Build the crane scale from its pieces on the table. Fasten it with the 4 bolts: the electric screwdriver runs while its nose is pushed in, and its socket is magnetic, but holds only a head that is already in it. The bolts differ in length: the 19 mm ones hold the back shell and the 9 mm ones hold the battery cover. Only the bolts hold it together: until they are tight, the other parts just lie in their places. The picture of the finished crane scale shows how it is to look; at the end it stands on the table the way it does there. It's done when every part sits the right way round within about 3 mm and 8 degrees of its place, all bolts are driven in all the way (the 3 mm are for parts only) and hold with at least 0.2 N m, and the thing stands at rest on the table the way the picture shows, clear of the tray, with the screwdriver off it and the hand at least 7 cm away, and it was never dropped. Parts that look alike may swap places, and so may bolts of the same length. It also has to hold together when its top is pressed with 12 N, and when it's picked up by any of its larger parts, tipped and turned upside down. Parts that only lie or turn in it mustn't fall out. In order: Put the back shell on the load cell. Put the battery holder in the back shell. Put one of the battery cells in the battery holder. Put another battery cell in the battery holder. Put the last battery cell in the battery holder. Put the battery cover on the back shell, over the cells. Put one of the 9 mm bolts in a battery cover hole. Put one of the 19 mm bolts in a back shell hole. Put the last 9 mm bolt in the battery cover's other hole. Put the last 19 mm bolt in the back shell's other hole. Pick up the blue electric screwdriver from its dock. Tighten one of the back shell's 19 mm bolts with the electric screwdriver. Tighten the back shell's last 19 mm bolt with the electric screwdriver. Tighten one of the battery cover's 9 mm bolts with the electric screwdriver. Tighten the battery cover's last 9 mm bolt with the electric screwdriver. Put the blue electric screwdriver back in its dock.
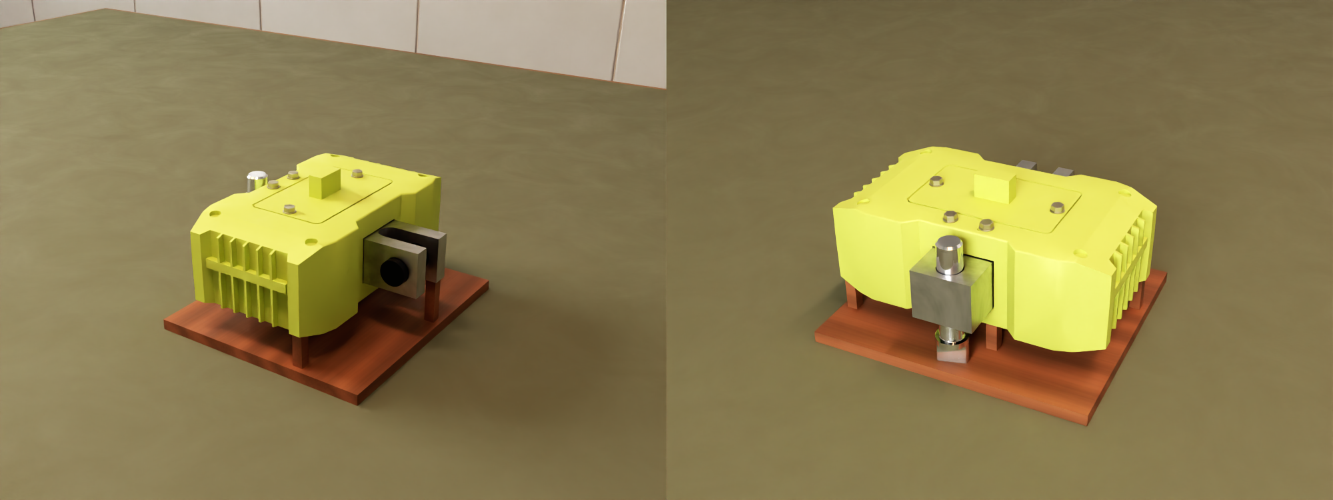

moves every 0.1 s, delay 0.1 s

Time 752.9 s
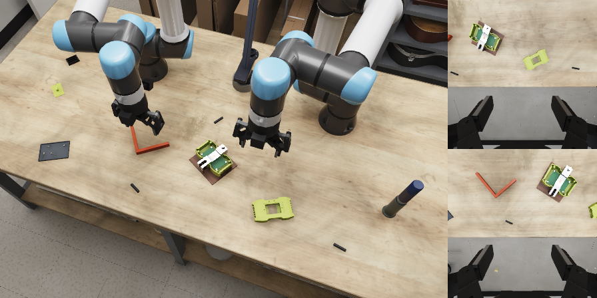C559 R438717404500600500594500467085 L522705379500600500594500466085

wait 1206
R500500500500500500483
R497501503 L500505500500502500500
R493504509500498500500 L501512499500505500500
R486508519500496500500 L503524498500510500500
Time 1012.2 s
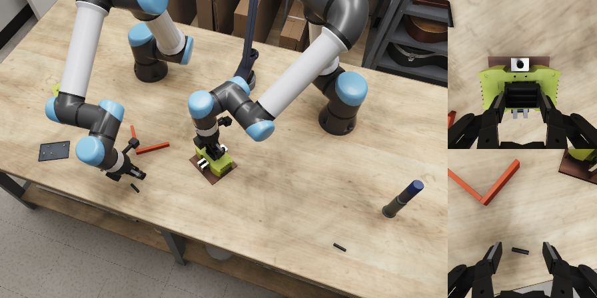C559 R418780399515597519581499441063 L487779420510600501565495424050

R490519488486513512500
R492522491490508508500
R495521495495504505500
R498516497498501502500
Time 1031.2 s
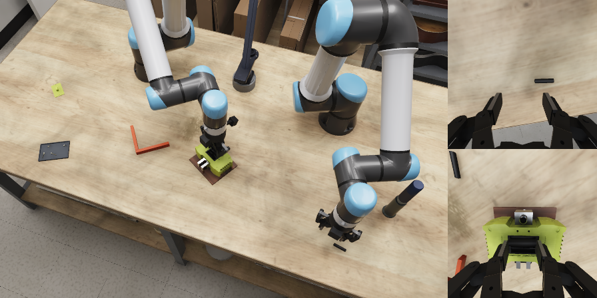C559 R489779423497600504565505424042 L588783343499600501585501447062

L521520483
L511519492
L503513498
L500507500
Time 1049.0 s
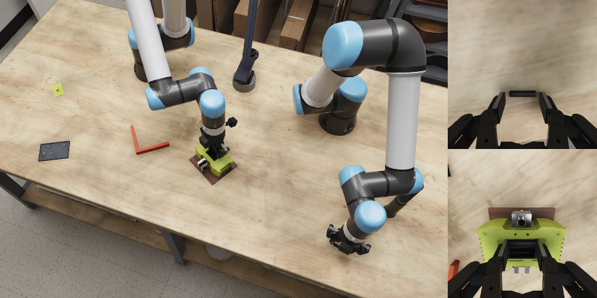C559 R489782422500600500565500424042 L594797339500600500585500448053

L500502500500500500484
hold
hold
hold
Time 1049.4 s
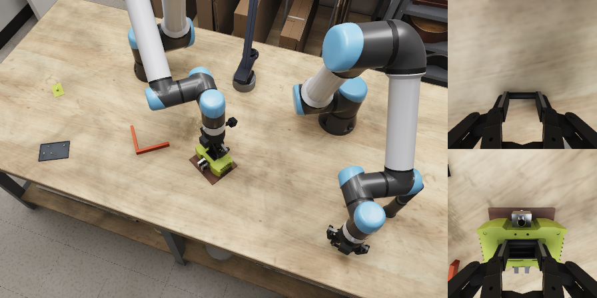C559 R489782422500600500565500424042 L594797339500600500585500448042

L500500500500500500493
hold
L500500500500500500504
hold
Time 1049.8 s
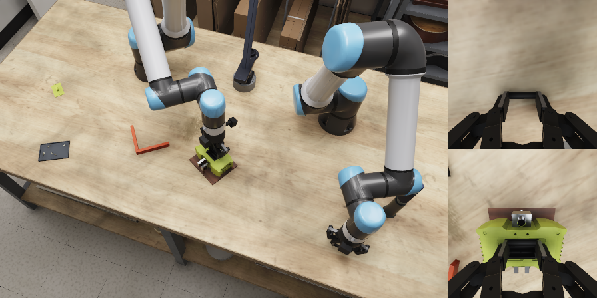C559 R489782422500600500565500424042 L594797339500600500585500448041

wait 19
R500501500500500499514 L500499500
R500501500500500499507 L500493500
R500499500 L500485500
R499493500 L498473501500501500500
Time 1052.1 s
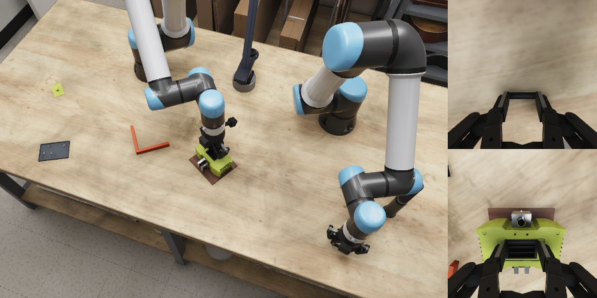C559 R489782422501600500565499424049 L594795339500600500585500448042

R499485500500500500481 L494466504
R498477501500503500500 L483472512501502500500
R494472502500506500500 L470482522501503501500
R481479508500508500500 L461488529501504501500
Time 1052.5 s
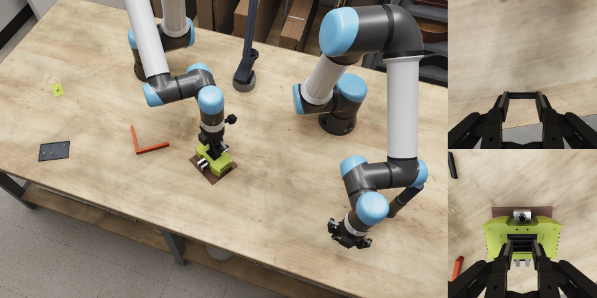C559 R489775423501600499563499422030 L589783343500600500584500446042

R468489516501510501500 L457488533500504500500
R460497521501512501500 L456490534501503500500
R456499523500514500500 L457491533501503501500
R453499525500514500500 L458491533501504501500
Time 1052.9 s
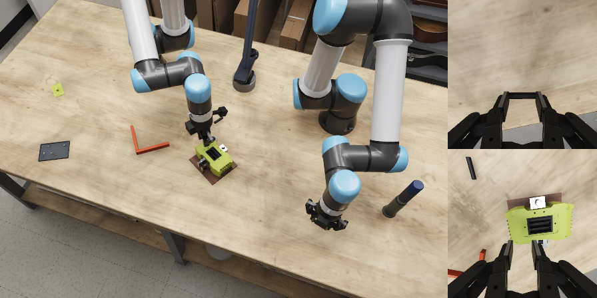C559 R474770430500600500550499413030 L571779357500600501581500442042

R451498525501514500500 L459490534501504501500
R451499525501514501500 L459491533501503501500
R449499526500515501500 L458491532501503501500
R450499525500514501500 L457492533501504501500
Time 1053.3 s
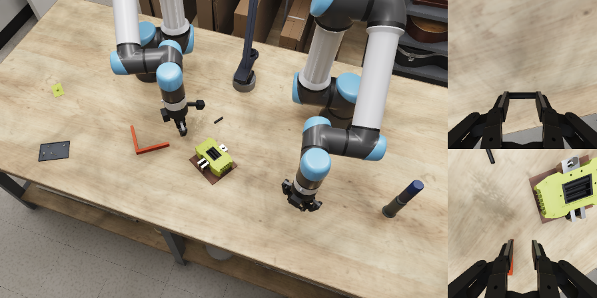C559 R454770441501600499530499405030 L553775372499600501578501438042

R450498524501514501500 L456493534501504502500
R451498524501514501500 L456494534501503502500
R453498525501514501500 L456496533501503501500
R453499525501514501500 L456497532501504501500
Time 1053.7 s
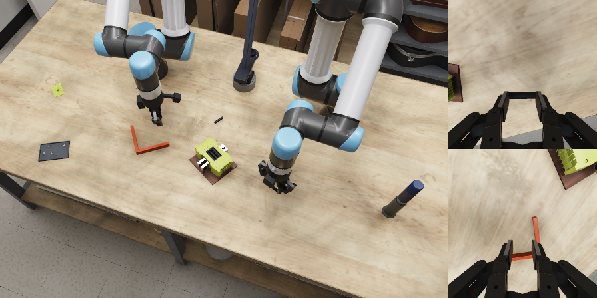C559 R432769452501600499509499400030 L534772387498600502575503433042

R452499525501514501500 L456497531501504501500
R451500525501514501500 L456497531501503501500
R451502525501514502500 L455498532501503501500
R450503525501515501500 L455499533501504502500
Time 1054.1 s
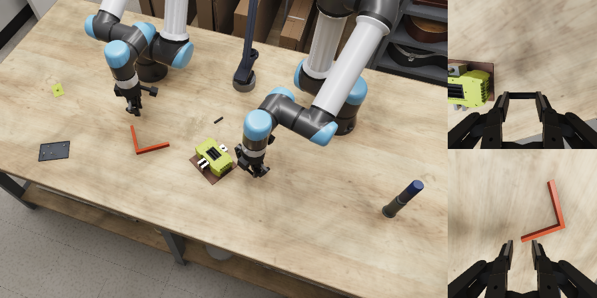C559 R411769463501600499488499401030 L515770401498600503571503430042

R450503525501514501500 L457499533501504502500
R451504524501514501500 L457500533501504501500
R451504524501514501500 L457502532500503501500
R451504524501514501500 L466510525500502501500
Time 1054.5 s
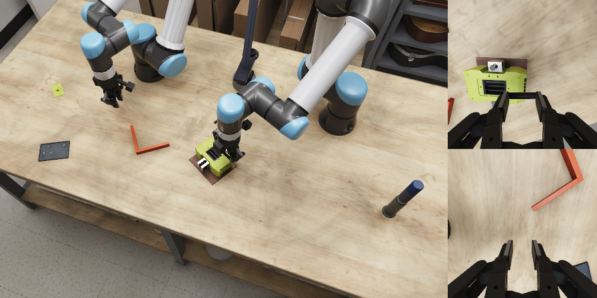C559 R390771473501600499467500406030 L496770415498600504567504426042

R451505524500514501500 L478518517
R449506525500515501500 L489522508501501501500
R448507525501514501500 L496518502
R449508524501514501500 L499510500
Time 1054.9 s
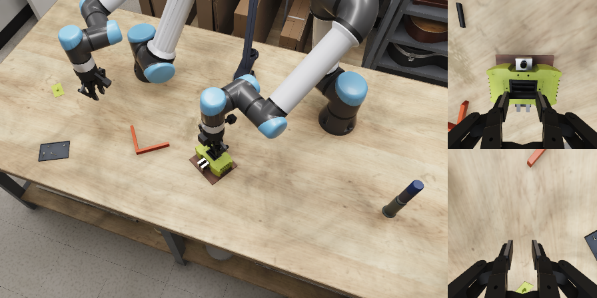C559 R369773484501600499447499415030 L488777422497600504565505424042

R450508524501514501500
R450508524501514502500 L500501499
R449508524501514502500
R448508524501514501500
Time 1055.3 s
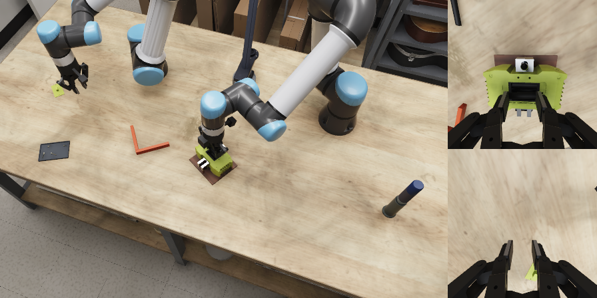C559 R348776495501600499431500428030 L488779422497600504565505424042

R449508524501514501500
R451509524500514501500
R452511524500514501500
R458516521501512501500
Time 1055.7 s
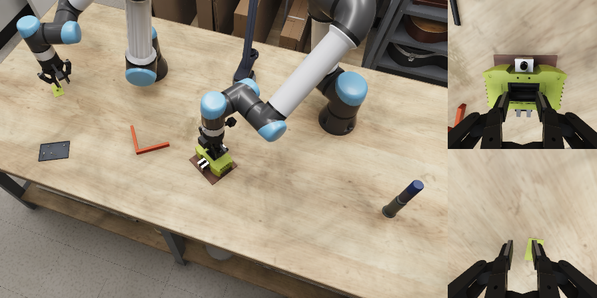C559 R327780505501600499417500444030 L488779422497600504565505424042

R467521517501509501500
R480521510
R492517504
R498510501500500502500
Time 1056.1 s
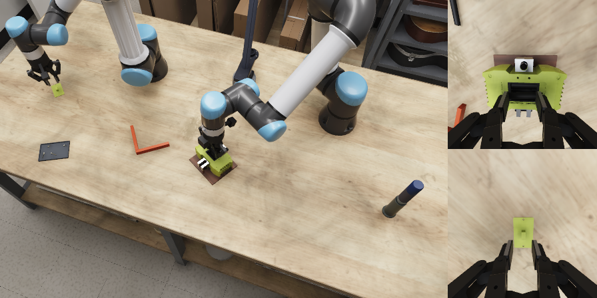C559 R315788511501600500412501453030 L488779422497600504565505424042

hold
hold
hold
hold
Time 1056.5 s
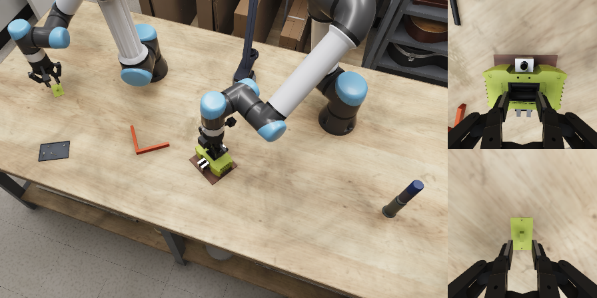C559 R315790512499600500412499453030 L488779422497600504565505424042

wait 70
L501502499499501500500
L501504499
L501504500
L501503500
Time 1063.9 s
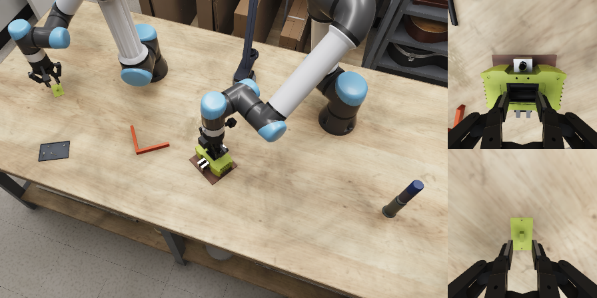C559 R315790512499600500412499453030 L488780421497600503565504424042

hold
L500501499
L500502499
hold
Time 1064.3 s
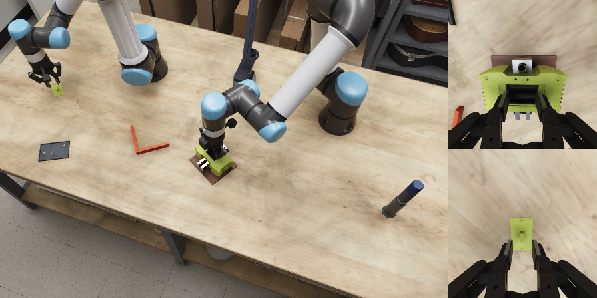C559 R315790512499600500412499453030 L488781421497600503565504424042

L500502500
L500502500499500499500
L500502501497500497500
L500501501497500497500
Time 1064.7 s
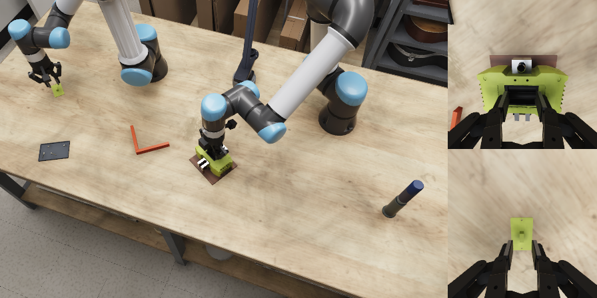C559 R315790512499600500412499453030 L488782421498600502565503424042

hold
hold
hold
hold
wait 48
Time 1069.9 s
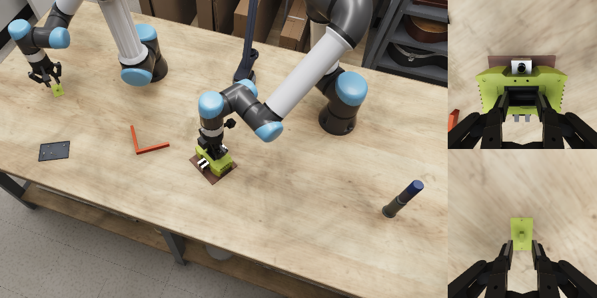C559 R315790512499600500412499453030 L488782421500600500565500424042

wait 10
L500500500500500500514
L500500500500500500507
hold
hold
hold
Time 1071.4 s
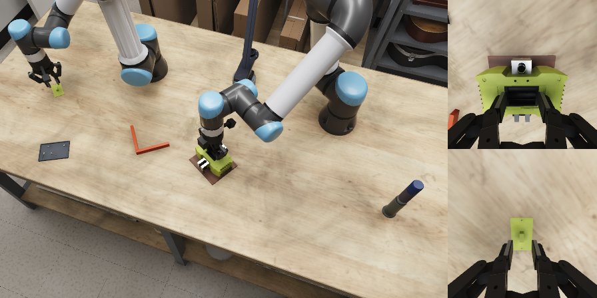C559 R315790512499600500412499453030 L488782421500600500565500424048

L500495500
L500489500
L499482501500505500500
L500479502500512500513
